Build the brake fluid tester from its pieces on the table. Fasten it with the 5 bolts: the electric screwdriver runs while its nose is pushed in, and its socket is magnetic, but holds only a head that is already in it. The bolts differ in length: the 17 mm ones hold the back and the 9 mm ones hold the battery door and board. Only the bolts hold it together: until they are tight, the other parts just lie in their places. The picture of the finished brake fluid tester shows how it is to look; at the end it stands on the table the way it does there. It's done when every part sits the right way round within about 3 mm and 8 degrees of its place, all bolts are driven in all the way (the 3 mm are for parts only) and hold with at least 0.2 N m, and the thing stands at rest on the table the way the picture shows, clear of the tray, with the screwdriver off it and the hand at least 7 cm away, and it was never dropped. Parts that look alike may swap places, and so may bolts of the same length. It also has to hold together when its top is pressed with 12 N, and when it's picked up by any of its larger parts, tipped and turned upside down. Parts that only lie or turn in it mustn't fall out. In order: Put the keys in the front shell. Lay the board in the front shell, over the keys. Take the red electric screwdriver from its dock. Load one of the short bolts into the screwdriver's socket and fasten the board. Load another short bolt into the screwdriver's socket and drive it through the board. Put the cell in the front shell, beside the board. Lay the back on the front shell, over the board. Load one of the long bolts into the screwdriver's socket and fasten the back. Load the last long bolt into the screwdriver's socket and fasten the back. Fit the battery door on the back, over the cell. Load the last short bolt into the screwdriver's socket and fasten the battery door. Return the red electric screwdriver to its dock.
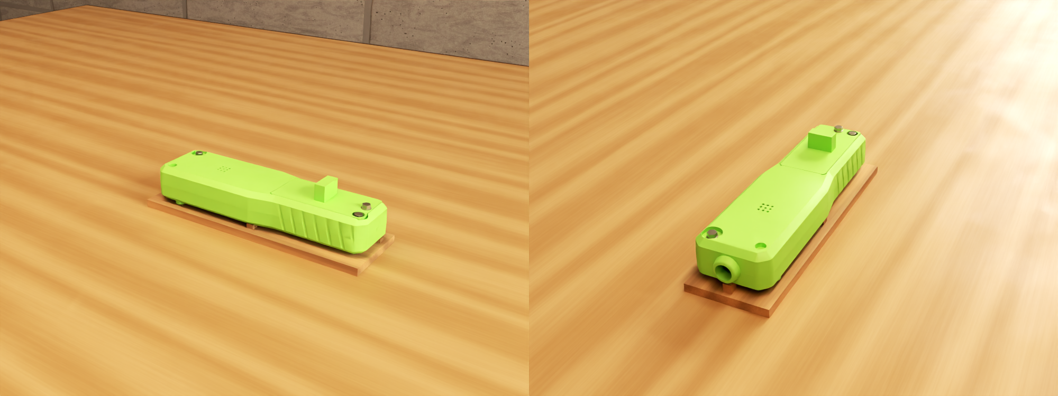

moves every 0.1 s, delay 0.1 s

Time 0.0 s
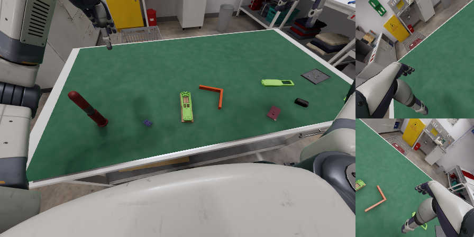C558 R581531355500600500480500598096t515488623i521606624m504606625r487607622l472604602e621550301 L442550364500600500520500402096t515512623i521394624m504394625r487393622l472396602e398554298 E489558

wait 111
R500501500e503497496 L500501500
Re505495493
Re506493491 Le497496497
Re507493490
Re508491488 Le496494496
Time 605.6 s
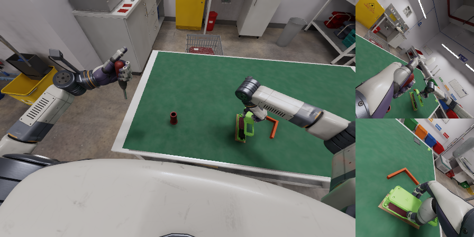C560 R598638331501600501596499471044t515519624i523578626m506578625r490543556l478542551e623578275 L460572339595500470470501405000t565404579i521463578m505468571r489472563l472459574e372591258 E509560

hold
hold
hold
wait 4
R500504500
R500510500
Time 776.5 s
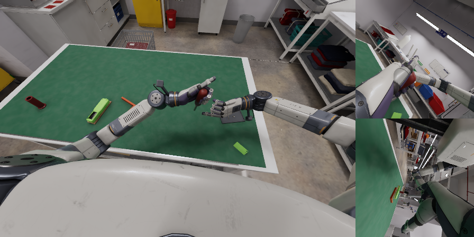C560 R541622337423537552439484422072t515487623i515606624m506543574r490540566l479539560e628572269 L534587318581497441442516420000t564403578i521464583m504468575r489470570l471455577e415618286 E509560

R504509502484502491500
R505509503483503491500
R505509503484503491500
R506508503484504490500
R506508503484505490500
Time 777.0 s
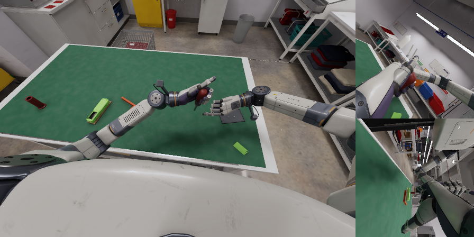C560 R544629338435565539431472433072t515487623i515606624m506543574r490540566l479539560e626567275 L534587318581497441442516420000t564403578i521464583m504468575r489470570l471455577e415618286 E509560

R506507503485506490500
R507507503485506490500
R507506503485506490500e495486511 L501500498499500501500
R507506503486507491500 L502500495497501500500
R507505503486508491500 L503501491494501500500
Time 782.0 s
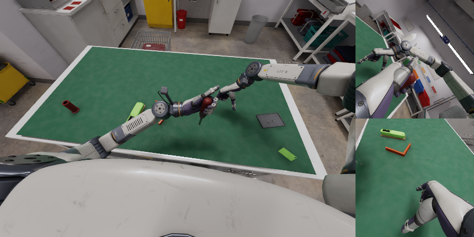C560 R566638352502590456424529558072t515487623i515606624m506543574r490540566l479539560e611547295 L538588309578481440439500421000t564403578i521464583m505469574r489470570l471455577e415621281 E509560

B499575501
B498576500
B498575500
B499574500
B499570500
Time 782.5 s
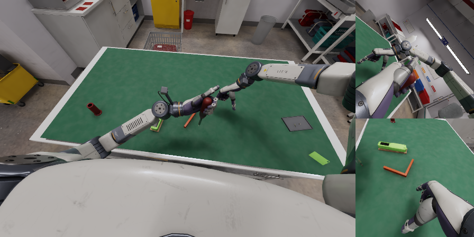C560 R566638352502590456424530558072t515487623i515606624m506543574r490540566l479539560e615547295 L538588309578481440439500421000t564403578i521464583m505469574r489470570l471455577e419621281 E509560

B499569500
B499564500
B498561500
B498557500
B499552500
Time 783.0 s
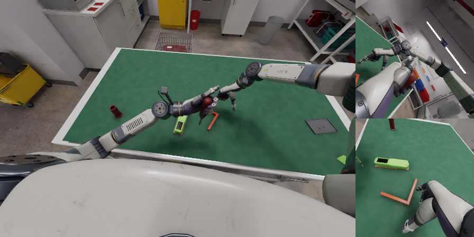C560 R566638352502590456424530558072t515487623i515606624m506543574r490540566l479539560e614547295 L538588309578481441439500421000t564403578i521464583m505469574r489470570l471455577e419621281 E509560

B500546500
B500540500
B499534501
B499527501
B500521500
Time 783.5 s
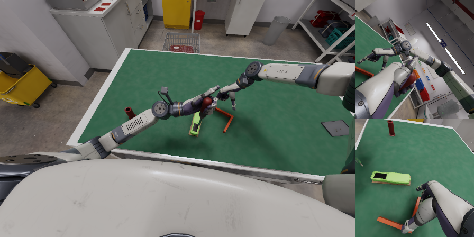C560 R566638352502590456424530558072t515488623i515606624m506543574r490540566l479539560e613547294 L538588309578481441439499421000t564403578i521464583m505469574r489470570l471455577e417621281 E509560

B500513499
B499506500
hold
hold
hold
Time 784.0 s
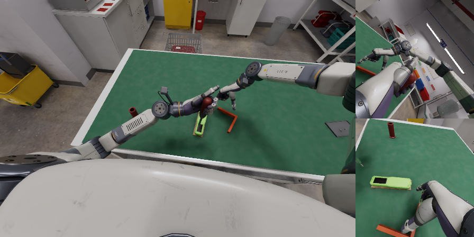C560 R566638352502590456424529558072t515487623i515606624m506543574r490540566l479539560e611547295 L538588309578481440439500421000t564403578i521464583m505469574r489470570l471455577e415621281 E509560

hold
hold
hold
hold
hold
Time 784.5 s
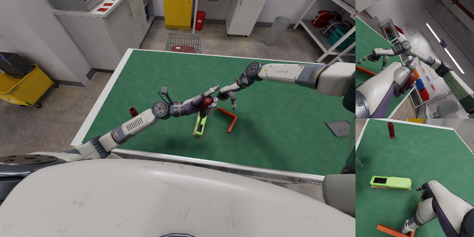C560 R566638352502590456424529558072t515487623i515606624m506543574r490540566l479539560e611547295 L538588309578481440439500421000t564403578i521464583m505469574r489470570l471455577e415621281 E509560

hold
hold
hold
hold
hold
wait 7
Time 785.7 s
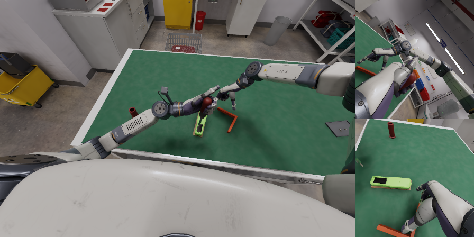C560 R566638352502590456424530558072t515487623i515606624m506543574r490540566l479539560e611547295 L538588309578481440439500421000t564403578i521464583m505469574r489470570l471455577e416621281 E509560

hold
hold
hold
hold
hold
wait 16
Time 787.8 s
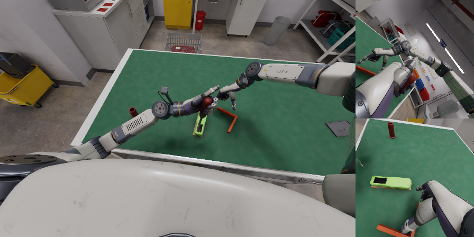C560 R566638352502590456424530558072t515487623i515606624m506543574r490540566l479539560e611547295 L538588309578481440439500421000t564403578i521464583m505469574r489470570l471455577e416621281 E509560

hold
hold
Lr500499495
hold
hold
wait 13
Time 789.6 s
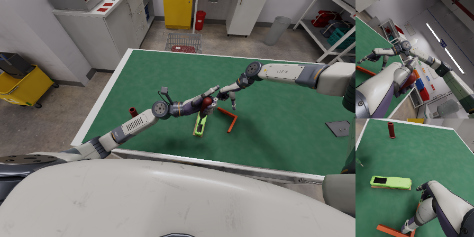C560 R566638352502590456424530558072t515487623i515606624m506543574r490540566l479539560e611547295 L538588309578481440439500421000t564403578i521464583m505469574r489470570l471455577e416621281 E509560

hold
hold
hold
hold
hold
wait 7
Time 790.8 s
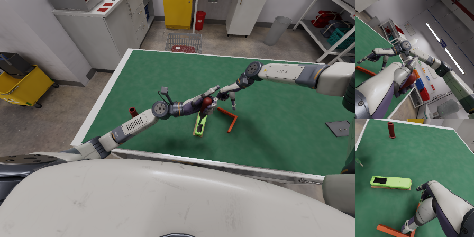C560 R566638352502590456424530558072t515487623i515606624m506543574r490540566l479539560e611547295 L538588309578481440439500421000t564403578i521464583m505469574r489470570l471455577e416621281 E509560

hold
hold
hold
hold
hold
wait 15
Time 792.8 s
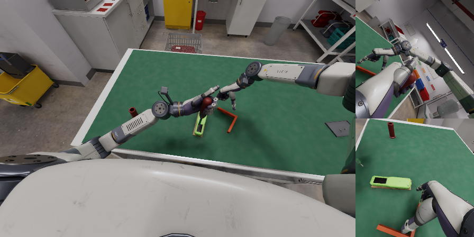C560 R566638352502590456424530558072t515487623i515606624m506543574r490540566l479539560e611547295 L538588309578481440439500421000t564403578i521464583m505469574r489470570l471455577e416621281 E509560

hold
hold
hold
hold
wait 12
R499503498 L500502500
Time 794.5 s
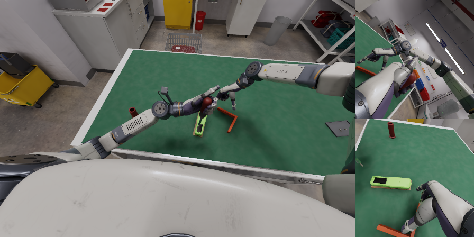C560 R566638352502590456424530558072t515487623i515606624m506543574r490540566l479539560e611547295 L538588309578481440439500421000t564403578i521464583m505469574r489470570l471455577e416621281 E509560

R497507497 L500506500
R494514493 L500513500
R492520491500500501500 L500519500
R491525489 L500524499500500500500
R491526489501500501500 L500524500
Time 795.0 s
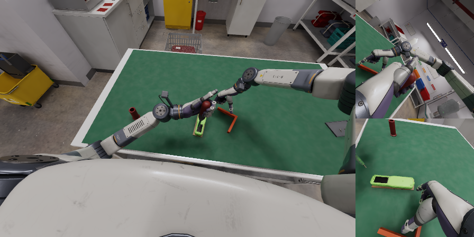C560 R564645349501590456424529558072t515487623i515606624m506543574r490540566l479539560e611550295 L538594309578481440439500421000t564403578i521464583m505469574r489470570l471455577e417623277 E509560

R494523491 L500523500
R497519494 L500520500
R498516498 L500516500
R499514500 L501512500
R500511500 L501508500
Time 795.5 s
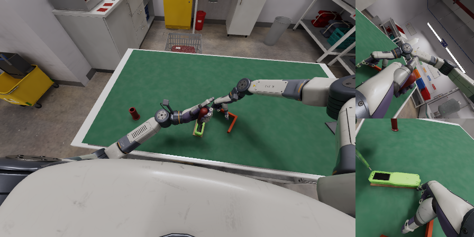C560 R561656346501590457424528558072t515487623i515606624m506543574r490540566l479539560e609557296 L538605309578480441439500421000t564403578i521464583m505469574r489470569l471455577e421627269 E509560

R501507500 L500505500
R501503500
hold
L500500500
hold
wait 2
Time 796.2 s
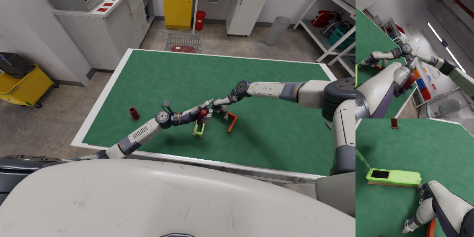C560 R561658346501590457424528558072t515487623i515606624m506543574r490540566l479539560e609558296 L538607309578480441439500421000t564403578i521464583m505469574r489470569l471455577e421627268 E509560

hold
hold
hold
hold
hold
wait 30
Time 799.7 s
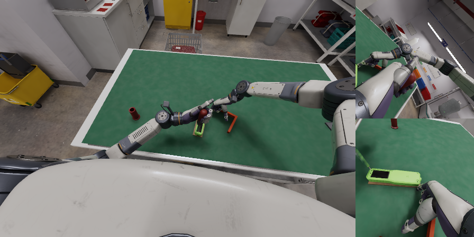C560 R561658346501590457424528558072t515487623i515606624m506543574r490540566l479539560e609558296 L538607309578480441439500421000t564403578i521464583m505469574r489470569l471455577e421627268 E509560

hold
hold
hold
hold
hold
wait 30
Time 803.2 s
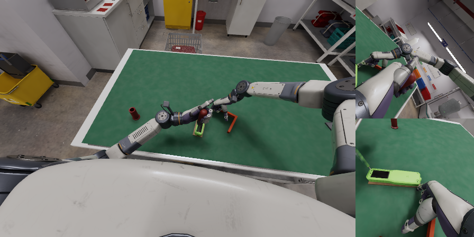C560 R561658346501590457424528558072t515487623i515606624m506543574r490540566l479539560e609558296 L538607309578480441439500421000t564403578i521464583m505469574r489470569l471455577e421627268 E509560

hold
hold
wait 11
L500500500
L500501500
L500502500
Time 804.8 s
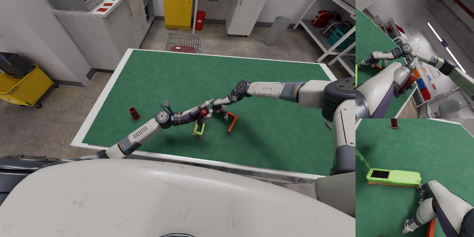C560 R561658346501590457424528558072t515487623i515606624m506543574r490540566l479539560e609558296 L538607309578480441439500421000t564403578i521464583m505469574r489470569l471455577e421628268 E509560

L500503500
L500502500
L500501500
L500501500
L500501500
